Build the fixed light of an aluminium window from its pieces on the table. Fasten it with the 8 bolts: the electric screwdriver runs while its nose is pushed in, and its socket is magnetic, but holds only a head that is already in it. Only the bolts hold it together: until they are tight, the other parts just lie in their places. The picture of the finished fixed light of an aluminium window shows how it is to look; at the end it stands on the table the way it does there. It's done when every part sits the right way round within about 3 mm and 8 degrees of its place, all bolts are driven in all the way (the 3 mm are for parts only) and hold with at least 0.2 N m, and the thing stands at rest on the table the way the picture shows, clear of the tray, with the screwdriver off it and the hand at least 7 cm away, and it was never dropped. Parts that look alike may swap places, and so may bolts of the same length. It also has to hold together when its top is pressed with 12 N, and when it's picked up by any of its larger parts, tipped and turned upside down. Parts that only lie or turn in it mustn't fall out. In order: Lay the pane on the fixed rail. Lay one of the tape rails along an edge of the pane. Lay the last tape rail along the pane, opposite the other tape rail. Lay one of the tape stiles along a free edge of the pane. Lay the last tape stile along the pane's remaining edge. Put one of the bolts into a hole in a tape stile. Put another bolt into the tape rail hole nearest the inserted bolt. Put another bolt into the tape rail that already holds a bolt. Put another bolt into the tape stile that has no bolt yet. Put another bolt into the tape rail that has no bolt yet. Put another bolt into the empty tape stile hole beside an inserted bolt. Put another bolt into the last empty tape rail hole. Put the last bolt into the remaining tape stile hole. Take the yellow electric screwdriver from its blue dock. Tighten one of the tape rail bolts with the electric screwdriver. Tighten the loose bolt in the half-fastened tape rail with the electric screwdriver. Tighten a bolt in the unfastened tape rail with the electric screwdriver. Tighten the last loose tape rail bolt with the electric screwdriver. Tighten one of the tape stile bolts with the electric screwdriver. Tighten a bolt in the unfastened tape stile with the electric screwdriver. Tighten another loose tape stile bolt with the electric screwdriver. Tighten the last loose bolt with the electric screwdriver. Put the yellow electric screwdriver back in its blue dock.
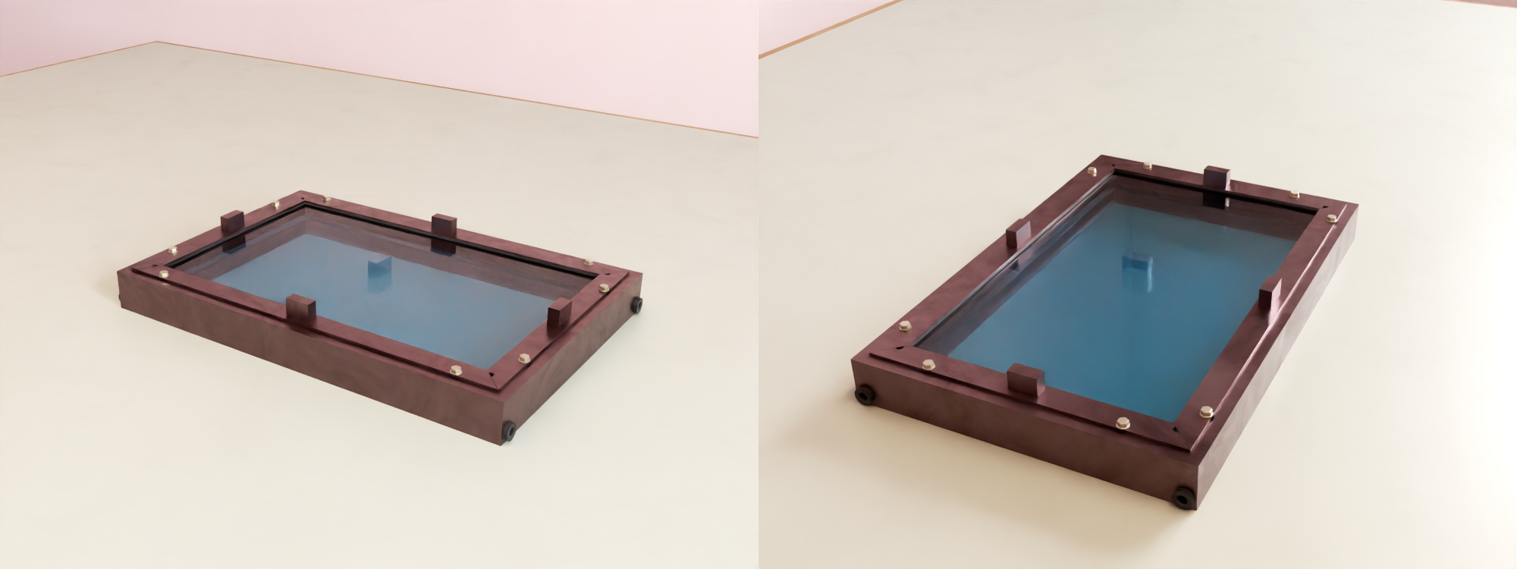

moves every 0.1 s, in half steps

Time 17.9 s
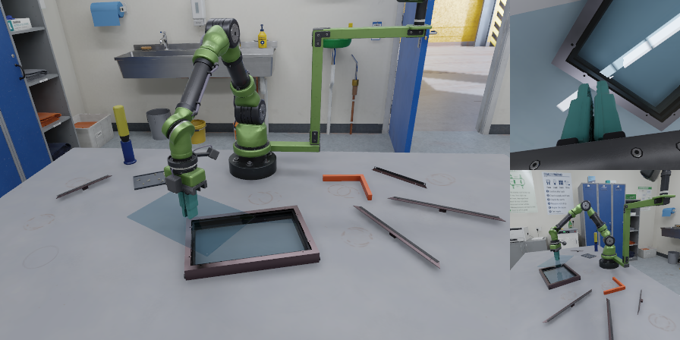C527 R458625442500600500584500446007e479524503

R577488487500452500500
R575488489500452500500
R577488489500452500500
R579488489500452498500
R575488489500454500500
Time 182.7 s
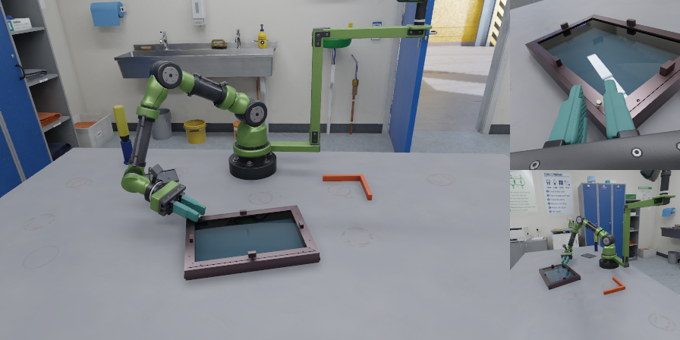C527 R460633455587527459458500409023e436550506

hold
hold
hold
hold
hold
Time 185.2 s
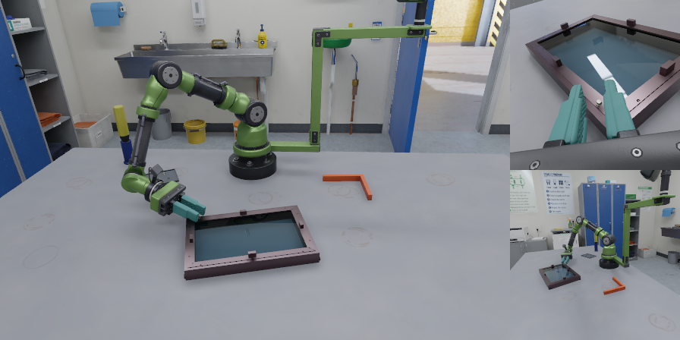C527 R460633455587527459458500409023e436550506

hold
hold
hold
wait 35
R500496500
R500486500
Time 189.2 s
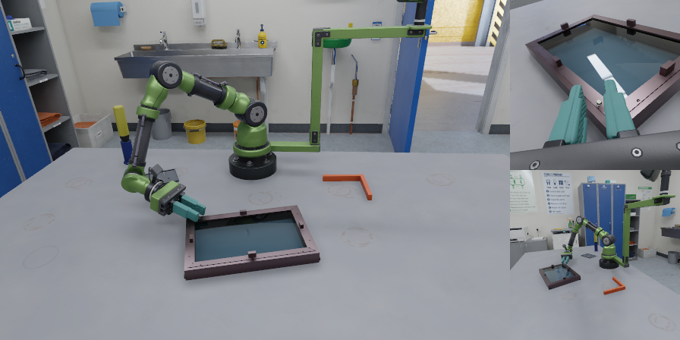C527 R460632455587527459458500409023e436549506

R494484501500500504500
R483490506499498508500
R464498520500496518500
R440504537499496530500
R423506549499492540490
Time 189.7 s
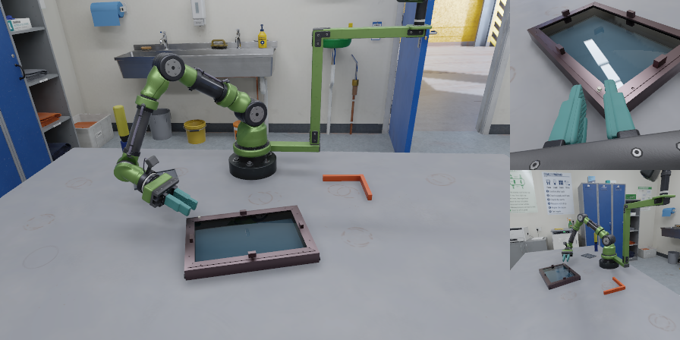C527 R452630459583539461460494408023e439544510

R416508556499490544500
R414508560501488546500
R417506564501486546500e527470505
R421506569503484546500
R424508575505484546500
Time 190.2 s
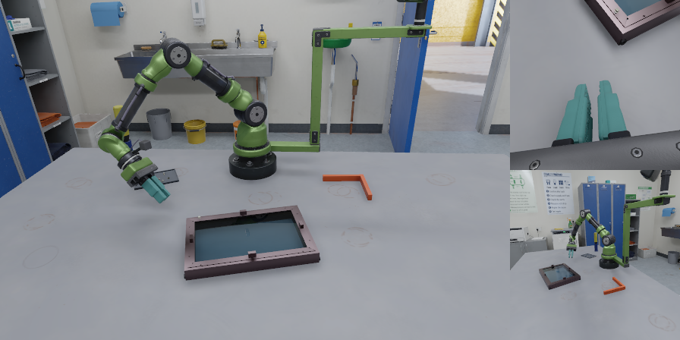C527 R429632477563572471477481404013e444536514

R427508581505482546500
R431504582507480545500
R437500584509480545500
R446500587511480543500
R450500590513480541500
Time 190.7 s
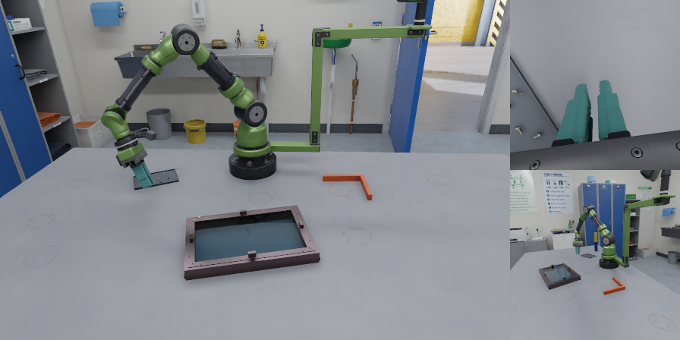C527 R411633501530594486504484401013e451528520

R452500594513480541500
R460498587512480537500e529480511
R468498572511484529500
R480500551510490519500
R491500525505494509500
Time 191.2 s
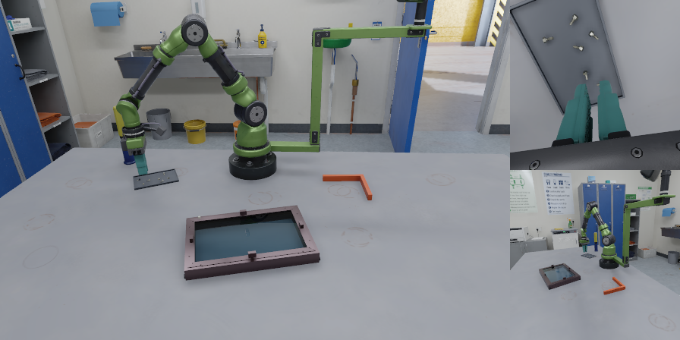C527 R401633522502600499522499402013e457523524

R497500508502498504500
hold
hold
hold
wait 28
R502504502
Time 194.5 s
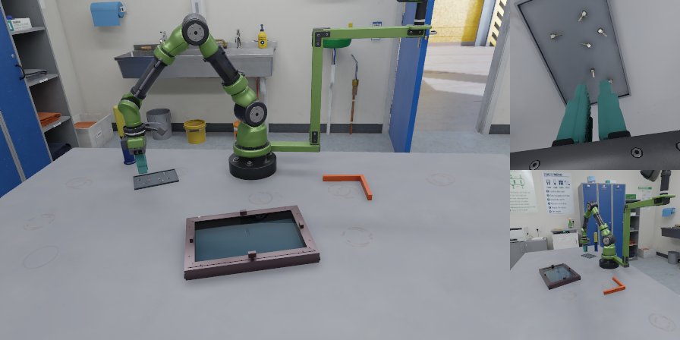C527 R401633523500600500523500403013e457523524

R506508503
R515518504500502500500
R525526507500504500500
R525528507500504500500
R517522504500504500500
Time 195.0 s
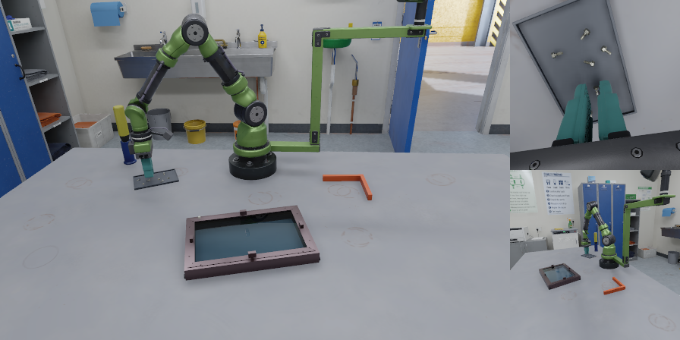C527 R405638525500600500521500402013e457523524

R508516501
R502512498
R502510498
R500508500
R500508500
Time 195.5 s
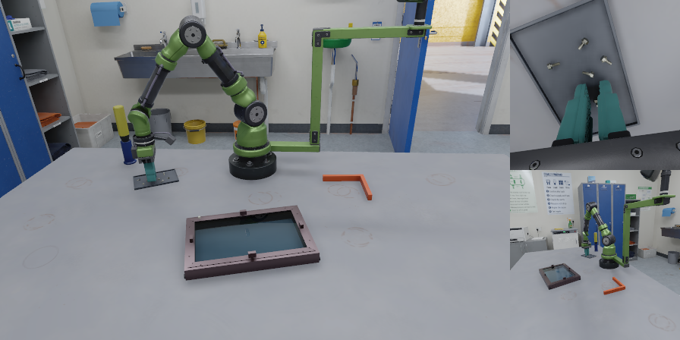C527 R406642525500600500520500402013e455524523

R500506500
R500504502
R500504500
hold
R500502500500500500487
hold
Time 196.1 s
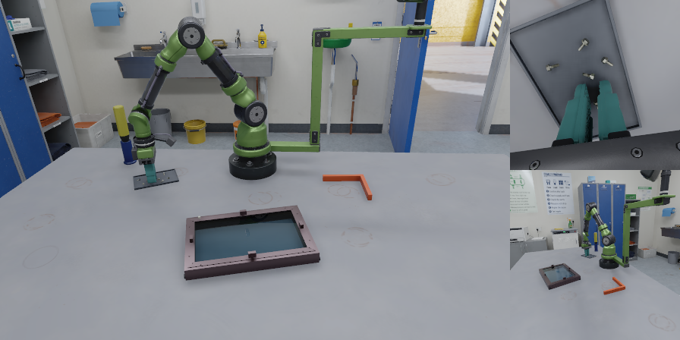C527 R406643525500600500520500402013e454525523

hold
hold
hold
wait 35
R500500500
R500492500
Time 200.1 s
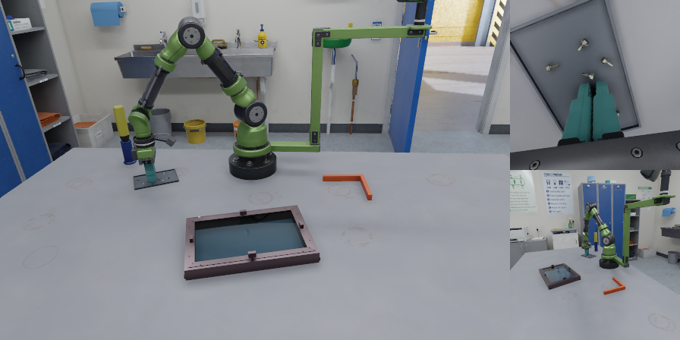C527 R406643525500600500520500402006e454525523

R502486498
R505486489500502496500
R510488479501502490500
R523488455500502480500
R536490431500506468500
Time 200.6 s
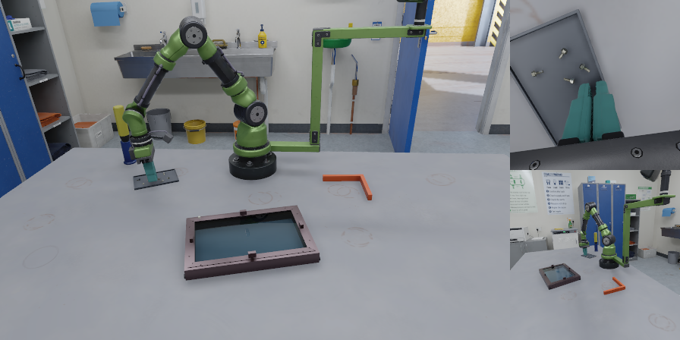C527 R410639517512599500518498402006e456524521

R545490418501506460500
R550488414501506458500
R554488413501508456500
R556486413501508456500
R557484415501506456500
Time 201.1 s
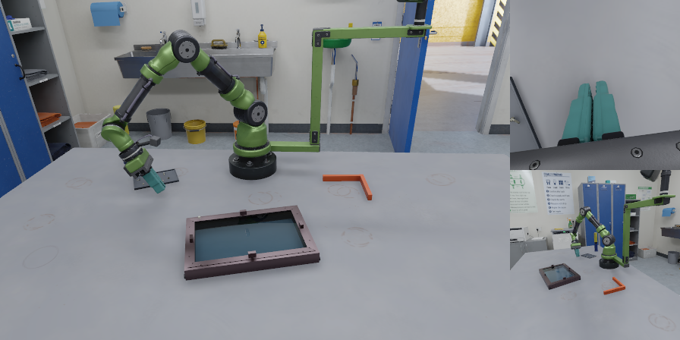C527 R424635493551586500509494401006e450532512

R557482417503506455500
R557482421505506455500
R559484421503506455500
R563484420503506455500
R565482420505506455500
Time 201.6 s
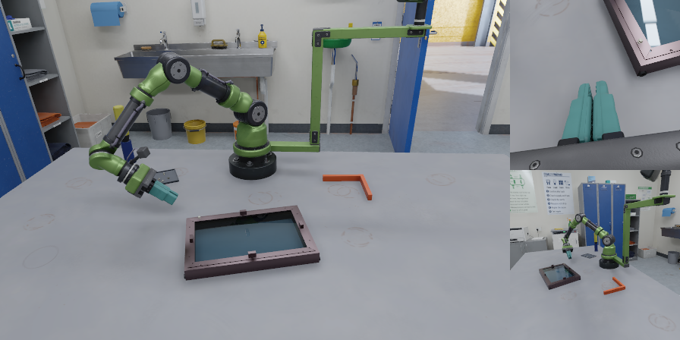C527 R439631472579561499503495400006e443544503

R563480422505504455500
R558482429505504457500
R548486444504504465500
R538492459503502473500
R521496475502502486500
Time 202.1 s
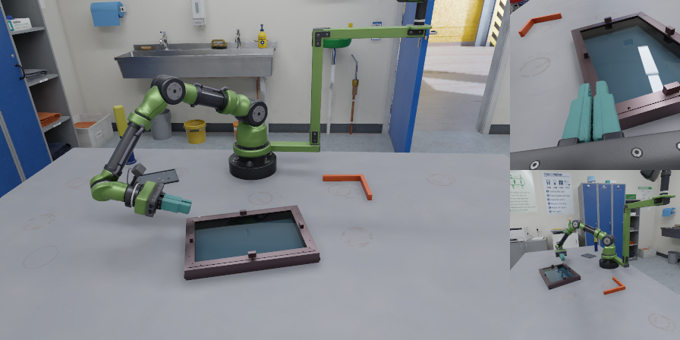C527 R454627454596528499499500400006e439558495

R509498489501502494500
R504498496
hold
hold
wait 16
R500502498
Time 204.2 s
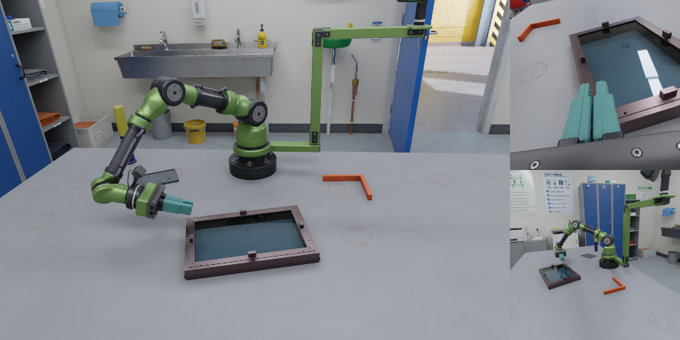C527 R455627453596527498498500400006e439558495

R499502492
R499506478
R502510466
R502512468
R499510478
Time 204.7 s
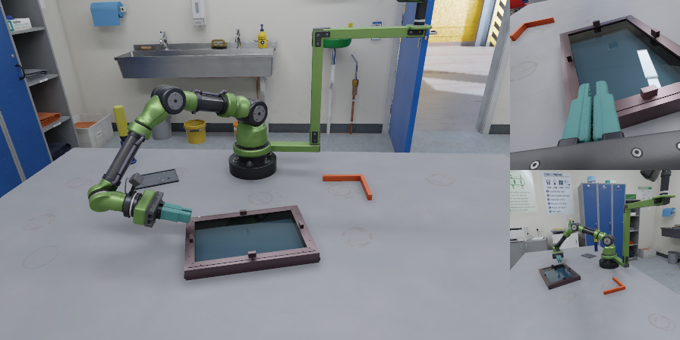C527 R455629447596527498498500400006e439563492

R501510490
R502510498
R500508500
R500506500
R500504500
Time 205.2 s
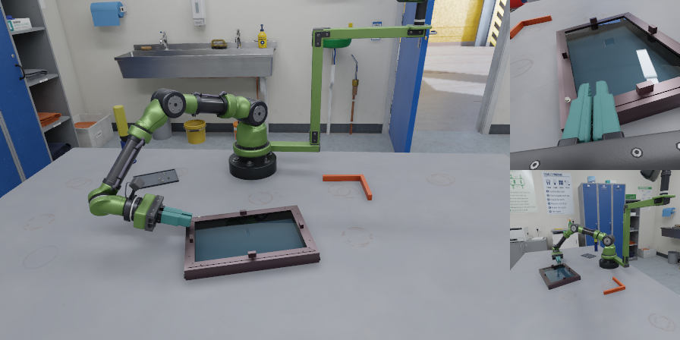C527 R455631446596527498498500400006e439566491

R500504498
hold
R500504500
R500504502
R500504502
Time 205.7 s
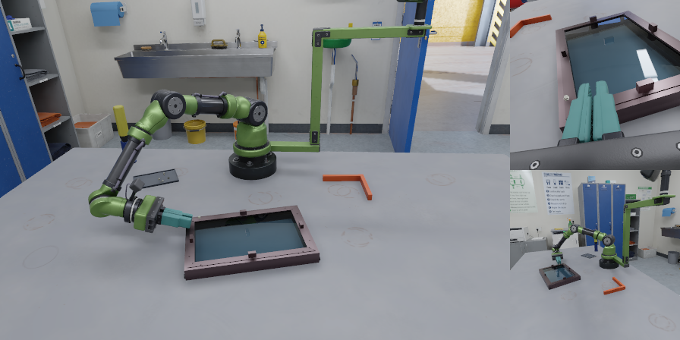C527 R455632446596527498498500400006e439566491

R500504500
hold
hold
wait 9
R500502502500500500517
hold
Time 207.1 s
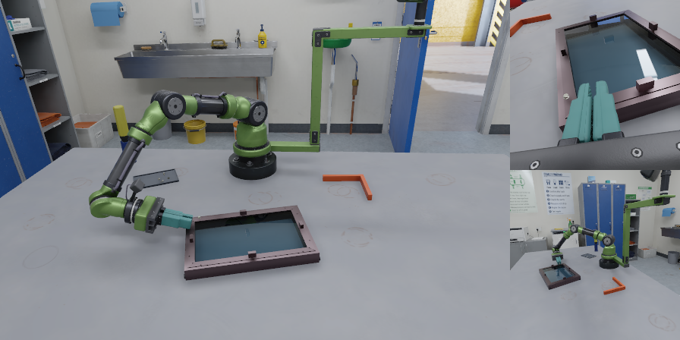C527 R455632446596527498498500400006e439567491

hold
hold
hold
hold
hold
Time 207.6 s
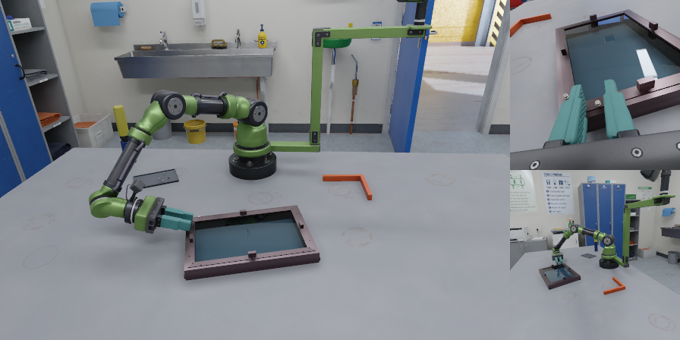C527 R455633446596527498498500400023e439567491

hold
hold
hold
hold
hold
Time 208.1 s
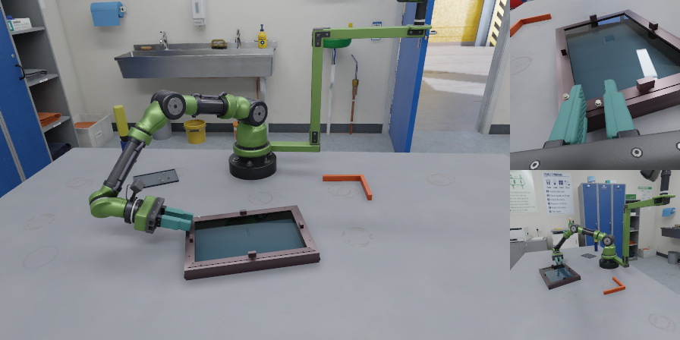C527 R455632446596527498498500400023e439567491

hold
hold
hold
hold
hold
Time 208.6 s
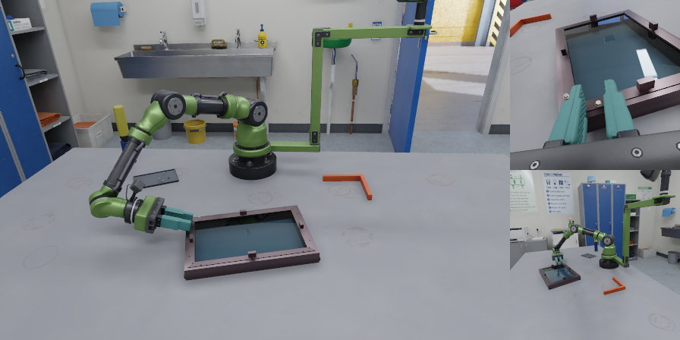C527 R455632446596527498498500400023e439567491

hold
hold
hold
hold
hold
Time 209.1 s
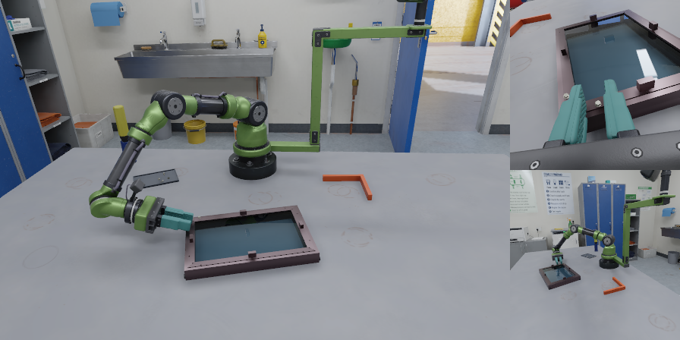C527 R455632446596527498498500400023e439567491

hold
hold
hold
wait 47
R500492500
R500484500
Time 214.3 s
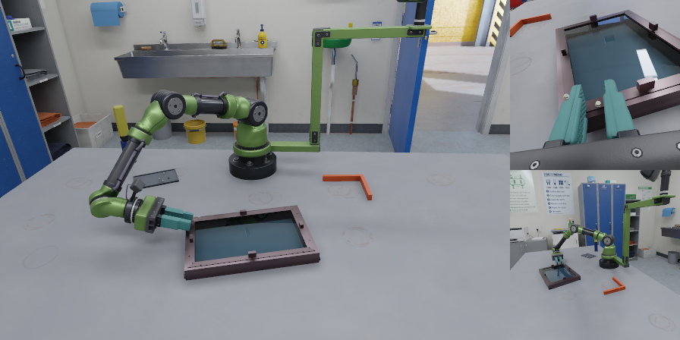C527 R455632446596527498498500400023e439566491

R494486505500500504500
R483490512499500508500
R461498531498500516500
R439506549497498527490
R426508559496498535500
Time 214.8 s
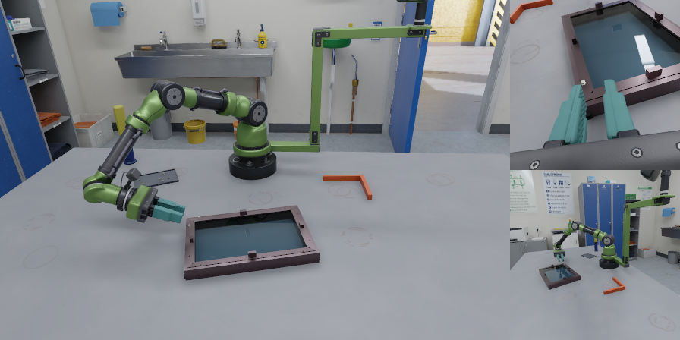C527 R447630453592539498498498400023e439560495

R423508563496498539500
R423508569496496539500
R428508575496496539500
R428506577496496539500
R426506575498496538500
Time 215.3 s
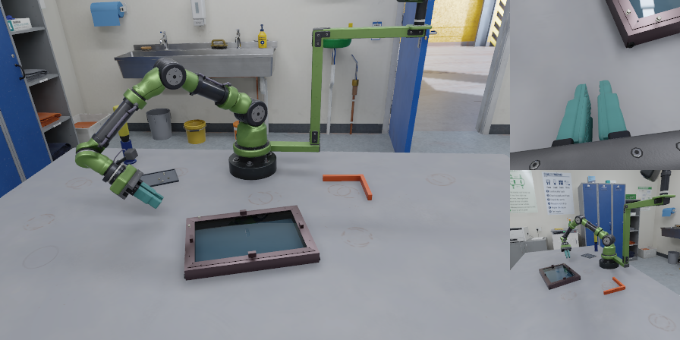C527 R428632470574567498502495400013e440547503

R430504576498496538500
R435502580498496538500
R441502581498496538500
R445504583498494538500
R446502587499494540500
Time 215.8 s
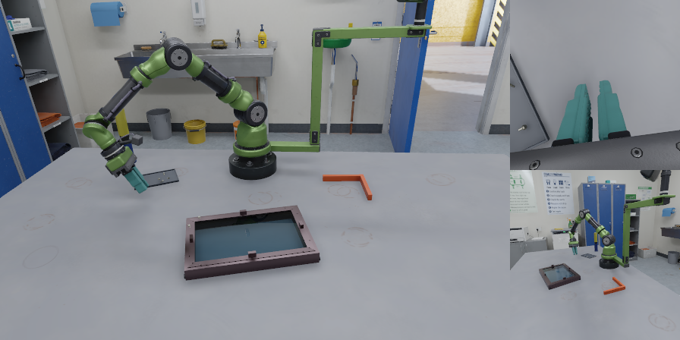C527 R409633495542591499508495400013e445536512

R444498587501496540500
R444498591500496538500
R449502595500494536500
R457500583500496532500e515480524
R465498564501498526500
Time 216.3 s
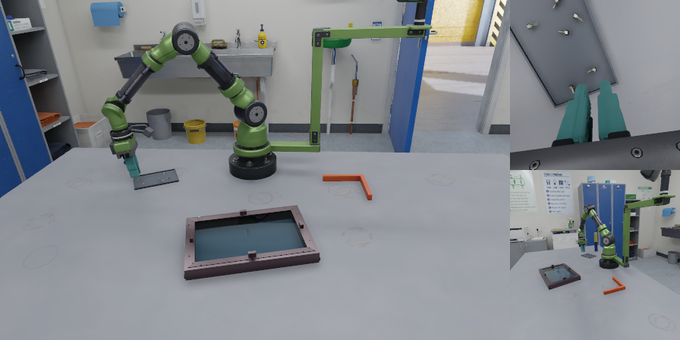C527 R395633520508600499514498401013e451528521

R479498541502498516500e508494501
R490500519501498508500
hold
hold
hold
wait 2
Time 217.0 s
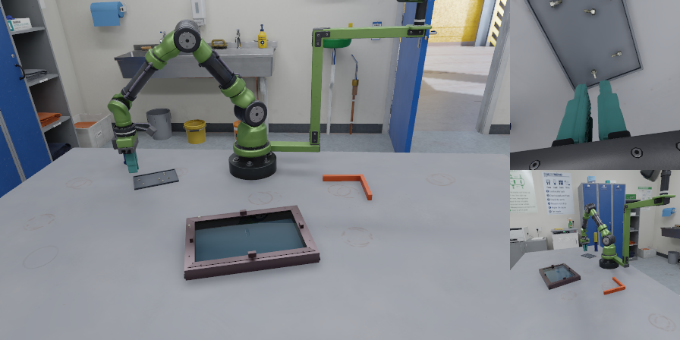C527 R392633526500600500515500401013e452527522

hold
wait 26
R502504500
R506508501
R516518502500498500500
R525528503
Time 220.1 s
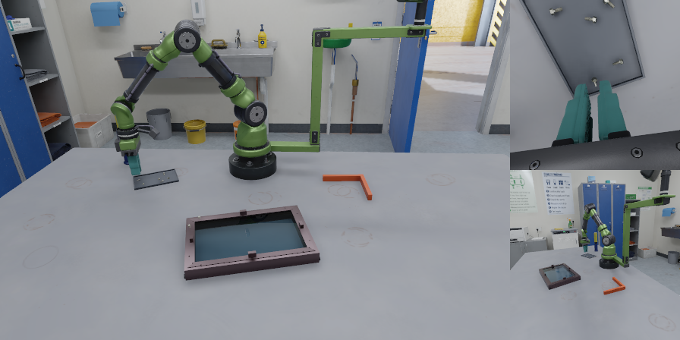C527 R394636526500600500516500401013e452527522

R525530503500498500500
R517524504500498500500
R508516501
R502512500
R500508500
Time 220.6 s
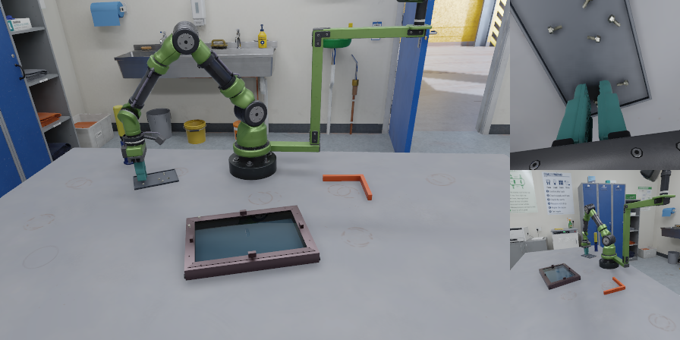C527 R397642526500600500517500401013e450528521

R500506500
R500506500
R500504500
R500504500
R500504500500500500487
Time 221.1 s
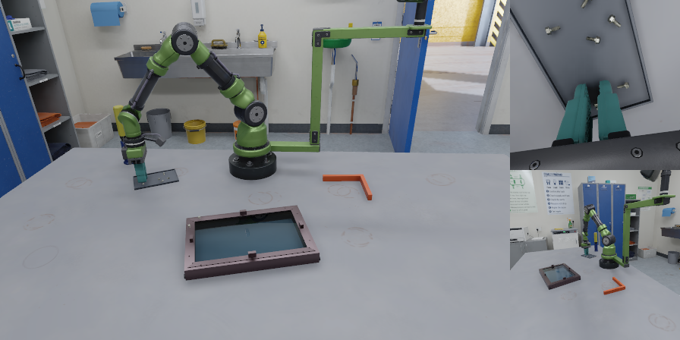C527 R397643526500600500517500401013e450528521

hold
hold
hold
hold
hold
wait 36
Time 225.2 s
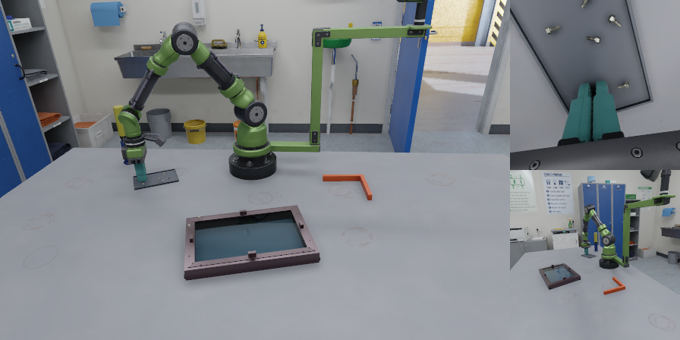C527 R397643526500600500517500401006e450528521

R500494502
R500484502
R502472498500500498500
R509464487499502494500
R520470463499504488500
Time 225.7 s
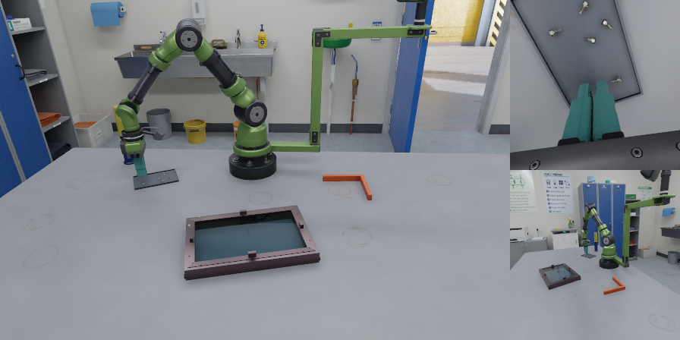C527 R399636524503600499516499401006e453526522

R533484438496506480500
R545494420495508472500
R550494412494508468500
R552494409494508468500
R552494409494510468500
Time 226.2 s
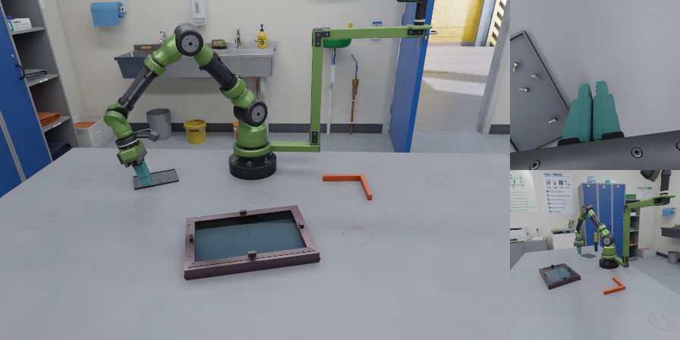C527 R411634501529595494507491401006e453528515

R554492409496510468500
R556490407496510468500
R556488409496510468500
R554488409496508468500
R554490413496508468500
